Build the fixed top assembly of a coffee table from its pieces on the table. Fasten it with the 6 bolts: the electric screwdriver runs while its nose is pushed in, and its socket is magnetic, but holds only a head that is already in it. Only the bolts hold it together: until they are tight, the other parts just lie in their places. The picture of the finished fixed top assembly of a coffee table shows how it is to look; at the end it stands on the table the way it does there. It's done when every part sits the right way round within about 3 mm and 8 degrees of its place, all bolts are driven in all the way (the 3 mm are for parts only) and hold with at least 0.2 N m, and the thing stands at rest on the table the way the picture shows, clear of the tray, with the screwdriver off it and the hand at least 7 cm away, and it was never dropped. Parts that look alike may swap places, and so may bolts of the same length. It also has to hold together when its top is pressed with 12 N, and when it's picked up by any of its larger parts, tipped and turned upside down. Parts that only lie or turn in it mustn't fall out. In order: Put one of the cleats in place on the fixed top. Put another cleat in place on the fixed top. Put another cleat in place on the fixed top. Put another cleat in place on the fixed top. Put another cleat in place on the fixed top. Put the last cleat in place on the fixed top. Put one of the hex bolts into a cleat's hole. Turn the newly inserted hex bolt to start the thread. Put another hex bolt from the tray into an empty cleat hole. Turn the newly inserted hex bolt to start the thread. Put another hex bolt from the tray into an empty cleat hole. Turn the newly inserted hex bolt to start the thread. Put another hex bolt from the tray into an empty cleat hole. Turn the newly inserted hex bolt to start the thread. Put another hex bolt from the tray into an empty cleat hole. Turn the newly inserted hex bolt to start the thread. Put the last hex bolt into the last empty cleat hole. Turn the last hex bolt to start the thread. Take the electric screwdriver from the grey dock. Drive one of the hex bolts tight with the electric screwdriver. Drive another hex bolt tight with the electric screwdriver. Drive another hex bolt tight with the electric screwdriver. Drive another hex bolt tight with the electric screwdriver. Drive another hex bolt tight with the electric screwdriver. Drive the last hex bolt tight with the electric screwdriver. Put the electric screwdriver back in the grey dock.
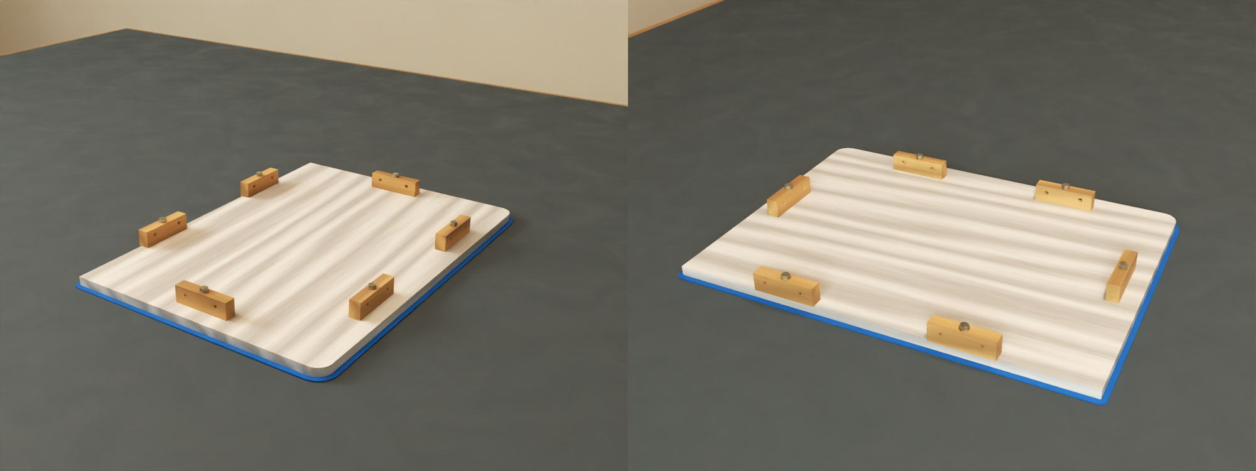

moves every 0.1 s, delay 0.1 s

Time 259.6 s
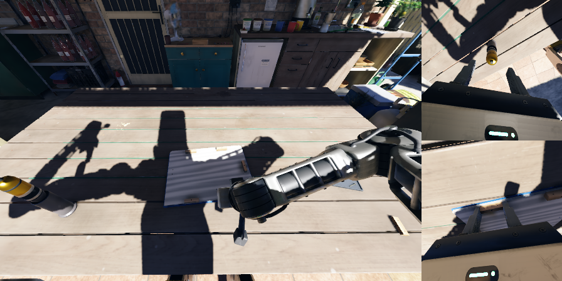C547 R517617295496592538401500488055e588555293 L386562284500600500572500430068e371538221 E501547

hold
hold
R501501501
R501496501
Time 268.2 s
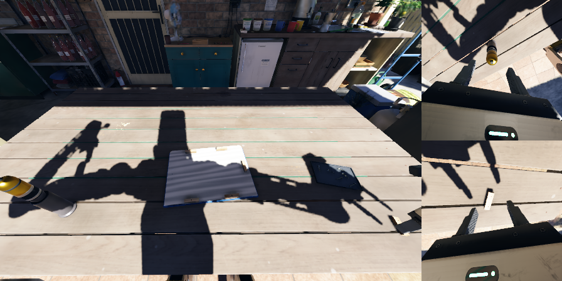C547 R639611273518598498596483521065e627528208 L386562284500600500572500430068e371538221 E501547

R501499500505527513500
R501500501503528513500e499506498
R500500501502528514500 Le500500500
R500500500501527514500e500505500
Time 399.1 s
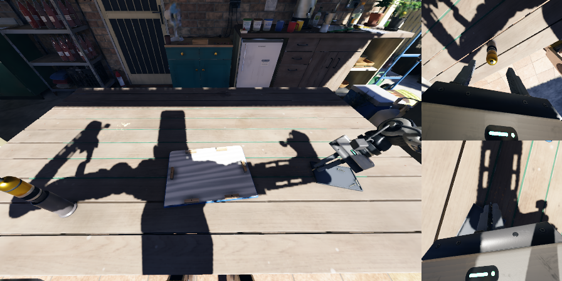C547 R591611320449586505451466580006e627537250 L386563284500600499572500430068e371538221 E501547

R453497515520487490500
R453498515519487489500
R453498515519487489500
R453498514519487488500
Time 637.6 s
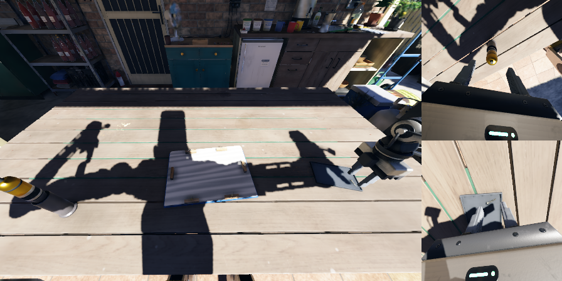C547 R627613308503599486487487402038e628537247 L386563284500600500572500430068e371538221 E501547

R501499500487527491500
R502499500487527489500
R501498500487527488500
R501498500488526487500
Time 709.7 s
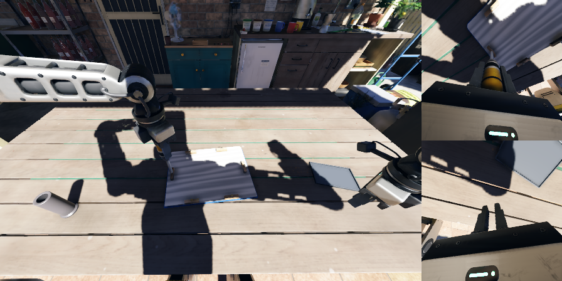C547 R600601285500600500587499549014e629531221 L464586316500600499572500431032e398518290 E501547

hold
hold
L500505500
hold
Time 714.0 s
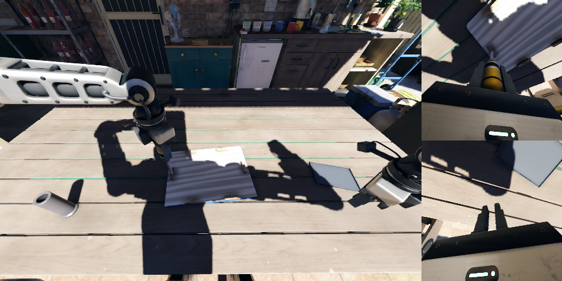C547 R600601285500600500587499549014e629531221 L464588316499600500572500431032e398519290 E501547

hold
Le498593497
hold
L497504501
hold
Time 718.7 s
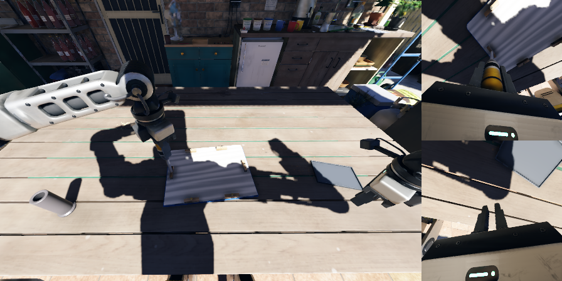C547 R600599285500600500587500549014e629531220 L464584316499600500572500431032e398539289 E501547

L499489500
L500486500
L501490500
L501495501
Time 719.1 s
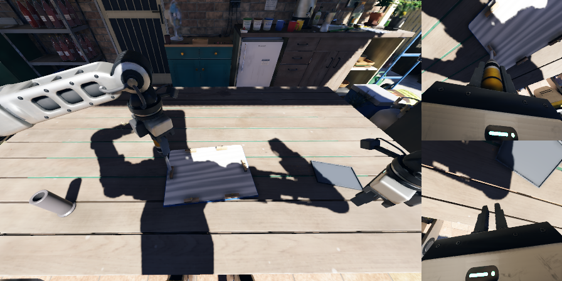C547 R600598285500600500587500549014e629531220 L464580316499600500572500431032e398537290 E501547

L503499505
L508500514
L514501524
L520500534
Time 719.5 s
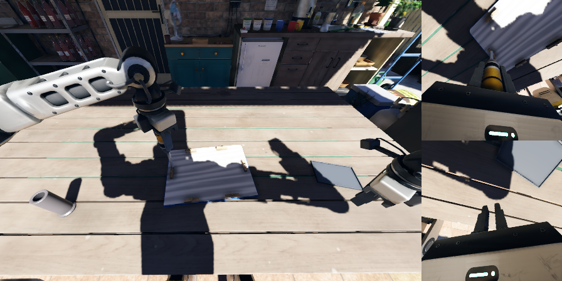C547 R600598285500600500587499549014e629531220 L467580322499600500572500431032e403537293 E501547

L523499539
L522499538
L518499531
L511499519501501500500
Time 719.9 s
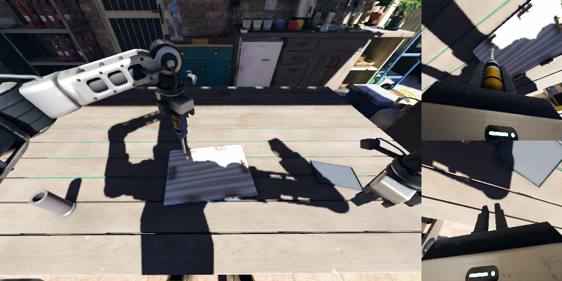C547 R600599285500600500587499549014e629531220 L476580337499600499572500431032e416536300 E501547

L505499509
hold
hold
L500499500
hold
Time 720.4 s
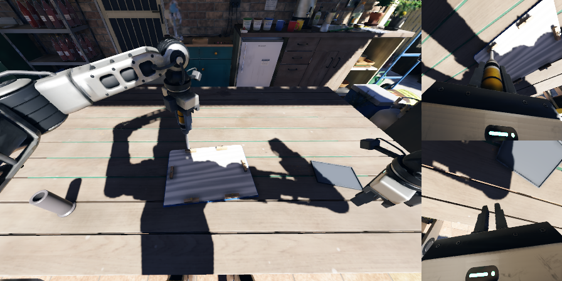C547 R600599285500600500587500549014e629531220 L477580340499600500571501430032e418536301 E501547

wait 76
L503500502
L505501505
L504502504
L502502501
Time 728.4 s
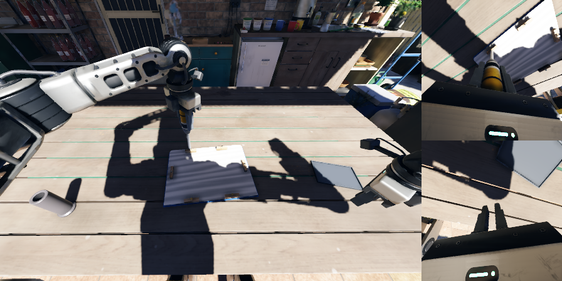C547 R600599285500600500587500549014e629531220 L479581341499600500571501430032e420536302 E501547

L501502500
L500502500
L500502500
L500502500
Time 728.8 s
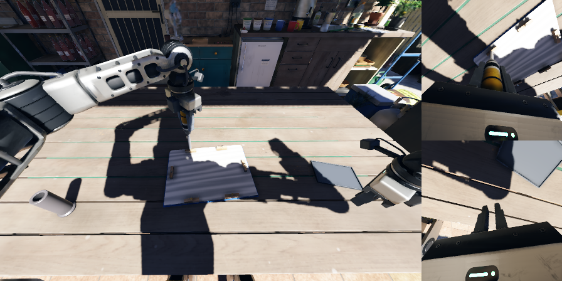C547 R600599285500600500587500549014e629531220 L479582341499600500571501430032e420537302 E501547

hold
hold
hold
hold
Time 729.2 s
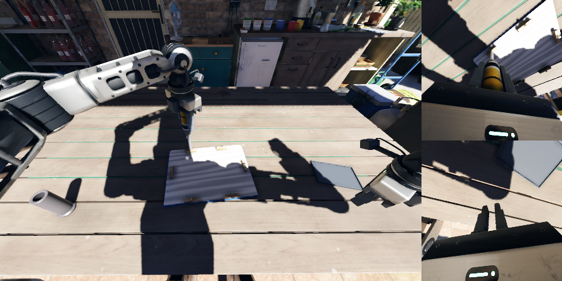C547 R600599285500600500587500549014e629531220 L479582341499600500571501430032e420537302 E501547

hold
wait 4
L500501500
L500503500
L500504500
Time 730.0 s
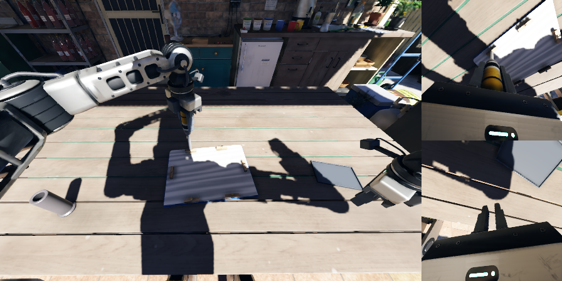C547 R600599285500600500587499549014e629531220 L479582341499600500571501430032e420537302 E501547

L500505500
L500505500
hold
L500505500
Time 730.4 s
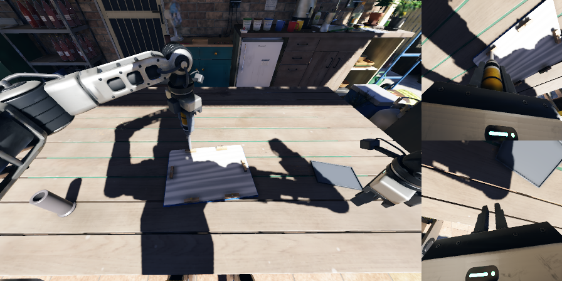C547 R600599285500600500587499549014e629531220 L479583341499600500571501430032e420537302 E501547

hold
L500506500
L500504500
hold
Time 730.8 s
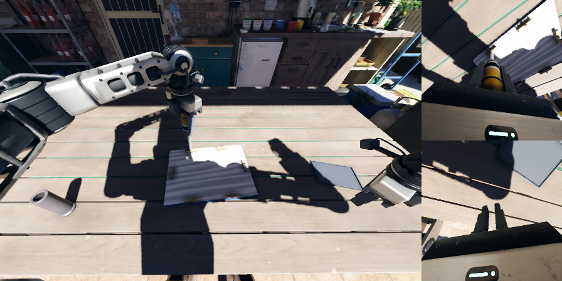C547 R600599285500600500587499549014e629531220 L479583341499600500571501430032e420537302 E501547

L500504500
L500505500
hold
L500505500
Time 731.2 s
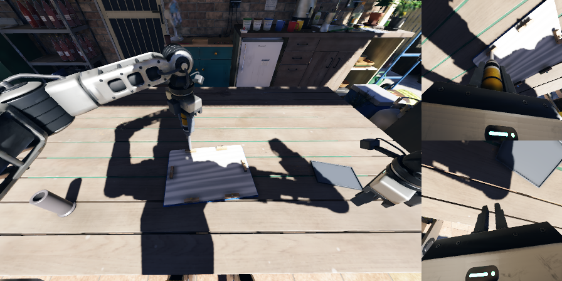C547 R600599285500600500587499549014e629531220 L479584341499600500571501430032e420537302 E501547

hold
hold
hold
L500505500
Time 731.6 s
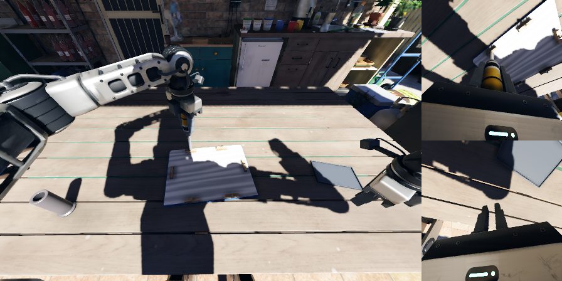C547 R600599285500600500587499549014e629531220 L479584341499600500571501430032e420537302 E501547

hold
hold
hold
hold
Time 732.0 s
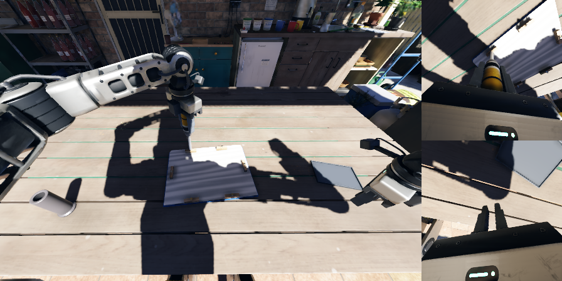C547 R600599285500600500587499549014e629531220 L479584341499600500571501430032e420538302 E501547

L500505500
hold
hold
hold
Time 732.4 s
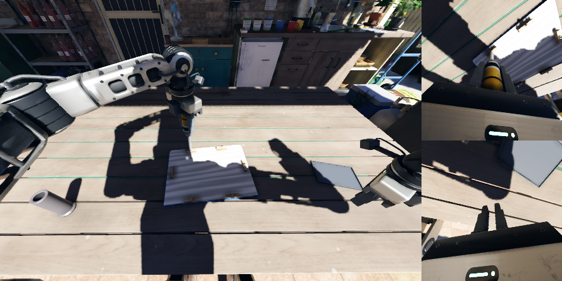C547 R600599285500600500587499549014e629531220 L479584341499600500571501430032e420538302 E501547

L500505500
hold
hold
hold
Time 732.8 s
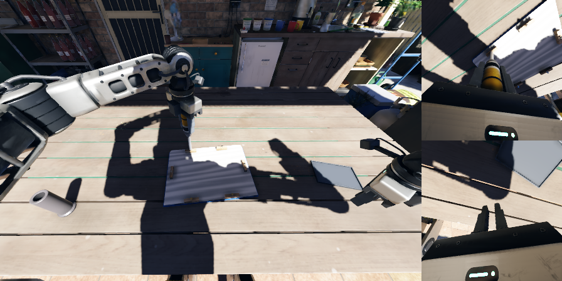C547 R600599285500600500587499549014e629531220 L479584341499600500571501430032e420538302 E501547

L500505500
hold
hold
L500505500
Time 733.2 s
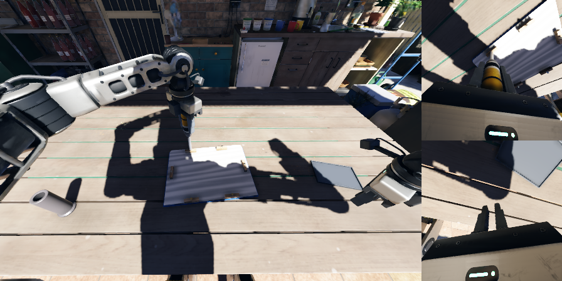C547 R600599285500600500587499549014e629531220 L479585341499600500571501430032e420538302 E501547

hold
L500505500
hold
L500505500
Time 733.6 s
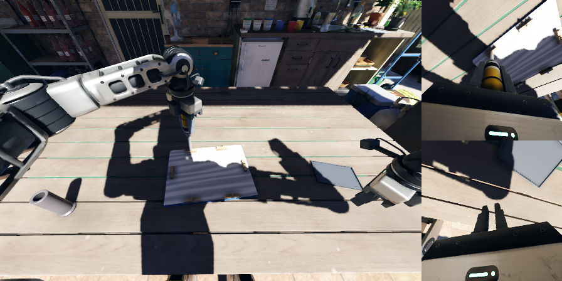C547 R600599285500600500587499549014e629531220 L479585341499600500571501430032e420538302 E501547

hold
L500505500
hold
L500505500
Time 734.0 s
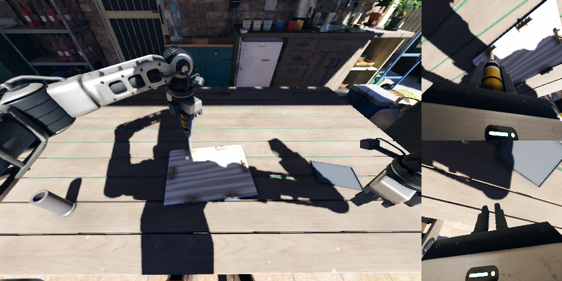C547 R600599285500600500587499549014e629531220 L479585341499600500571501430032e420538302 E501547

hold
L500505500
hold
L500506500
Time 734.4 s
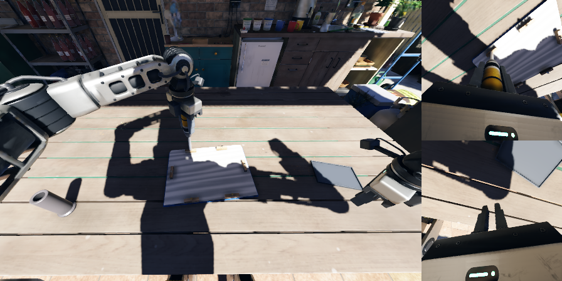C547 R600599285500600500587499549014e629531220 L479585341499600500571501430032e420538302 E501547

hold
L500505500500500500500
hold
hold
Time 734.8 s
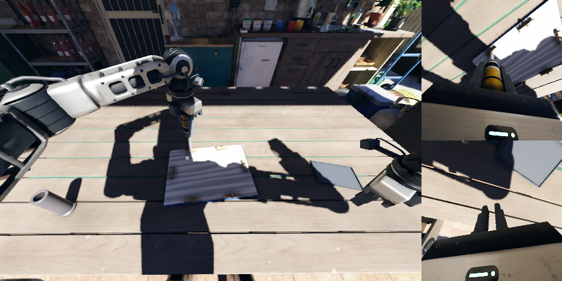C547 R600599285500600500587499549014e629531220 L479585341499600500572501430032e420538302 E501547

hold
hold
L500506501
hold
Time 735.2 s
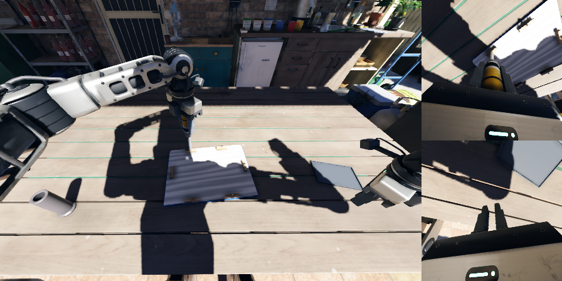C547 R600599285500600501587499549014e629531220 L479585341499600500572501430032e420538302 E501547

hold
hold
hold
hold
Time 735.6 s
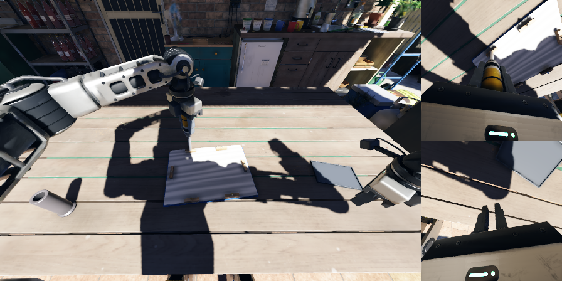C547 R600599285500600501587499549014e629531220 L479585341499600500572501430032e420538302 E501547

hold
hold
hold
hold
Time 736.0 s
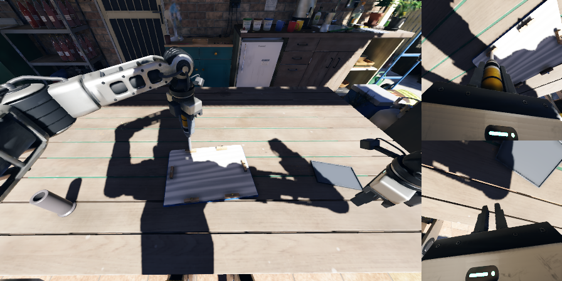C547 R600599285500600501587499549014e629531220 L479585341499600500572501430032e420538302 E501547

hold
hold
hold
hold
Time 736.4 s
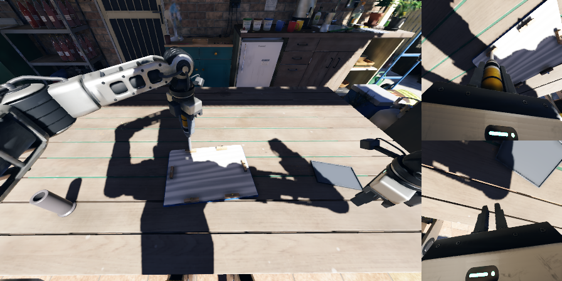C547 R600599285500600501587499549014e629531220 L479585341499600500572501430032e420538302 E501547

hold
hold
hold
hold
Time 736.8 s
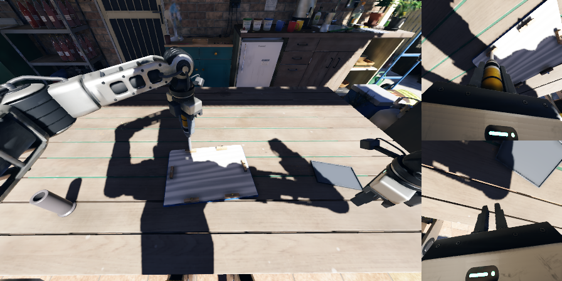C547 R600599285500600501587499549014e629531220 L479585341499600500572501430032e420538302 E501547

hold
hold
hold
hold
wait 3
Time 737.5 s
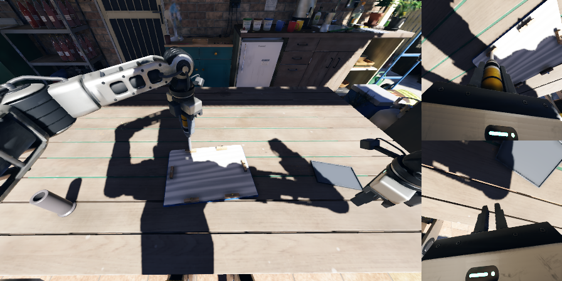C547 R600599285500600501587499549014e629531220 L479585341499600500572501430032e420538302 E501547

hold
hold
hold
hold
hold
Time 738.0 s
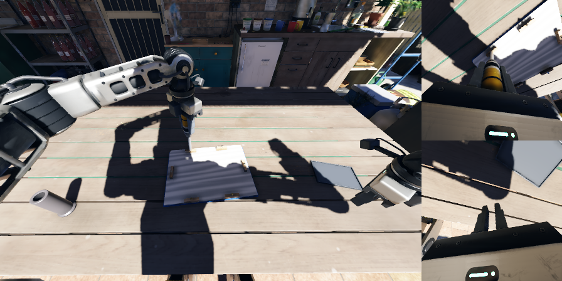C547 R600599285500600501587499549014e629531220 L479585341499600500572501430032e420538302 E501547

hold
hold
hold
hold
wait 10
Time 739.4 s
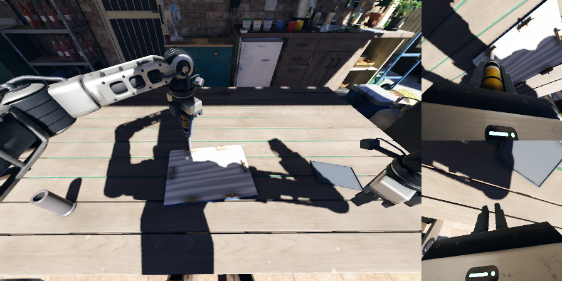C547 R600599285500600501587499549014e629531220 L479585341499600500571501430032e420538302 E501547

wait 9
L500505500
L499502500
L499497500
L499491500
L500490500
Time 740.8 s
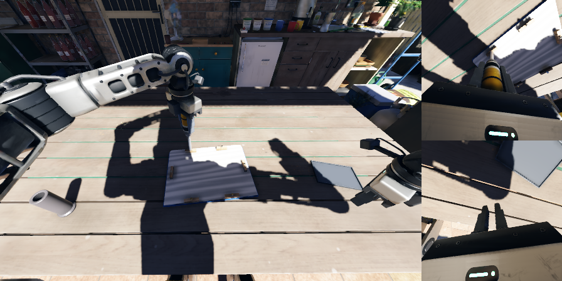C547 R600599285500600500587500549014e629531220 L479584341499600500571501430032e420537302 E501547

L500487500
L502492500
L505496500
L515499501
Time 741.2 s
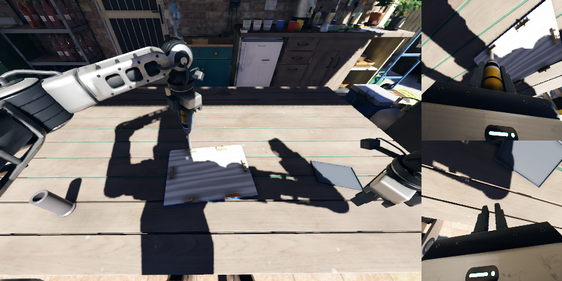C547 R600598285500600500587499549014e629531220 L480581341499600500571501430032e421536302 E501547

L527499502
L539499503
L548499504
L548500504
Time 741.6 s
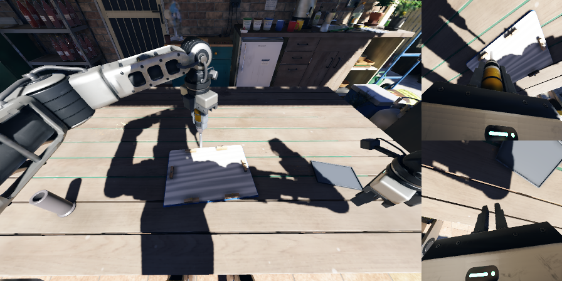C547 R600599285500600500587499549014e629531220 L499580343499600500571501430032e435535306 E501547

L543501503
L531500502
L517499501
L506498500
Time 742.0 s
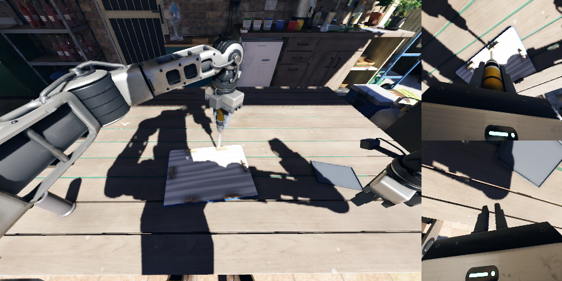C547 R600599285500600500587499549014e629531220 L510581344499600500572501430032e449534306 E501547

L501499500
hold
hold
hold
L500499500
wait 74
L502500501
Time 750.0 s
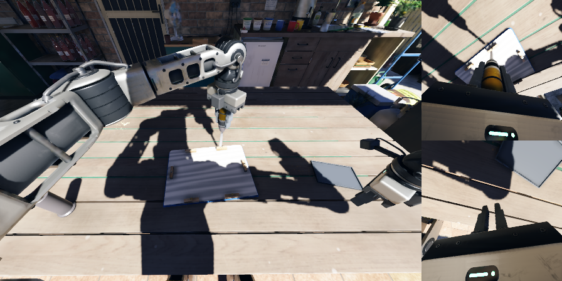C547 R600599285500600500587500549014e629531220 L510581344499600500572501430032e450534306 E501547

L505501503
L506502503
L503502502
L500502500
